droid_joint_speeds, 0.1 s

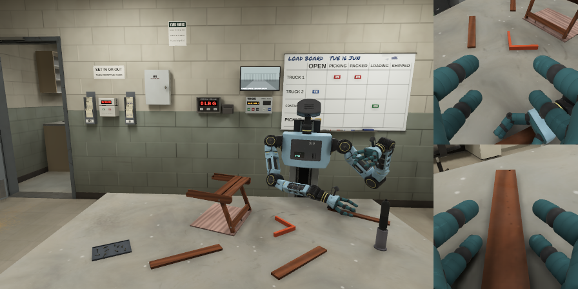R joints 23 -6 -53 79 53 -27 51, 451 258 28, 32 92 -24, 94 -33 -1, 46, tips 19 -31 131, 19 31 131, -19 31 131, -19 -31 131. L joints 10 41 34 131 92 -84 74, 442 272 300, 67 -66 -34, -70 -71 0, 46, tips 19 31 131, 19 -31 131, -19 -31 131, -19 31 131. Torso joints 582. Base. Camera 1928 -27 625, -93 -31 -18, -32 95 0

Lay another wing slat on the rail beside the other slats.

[0.00, 0.00, -0.01, -0.02, 0.03, 0.02, -0.04, 0.58, 0.000, 0.000, 0.000, 0.000, 0.000, 0.000, 0.000, 0.000, 0.000, 0.000, 0.000, 0.000, 0.00, 0.00, 0.00, 0.00, 0.00, 0.00, 0.00, 0.58, 0.000, 0.000, 0.000, 0.000, 0.000, 0.000, 0.000, 0.000, 0.000, 0.000, 0.000, 0.000, 0.000, 0.000, 0.000, 0.00]
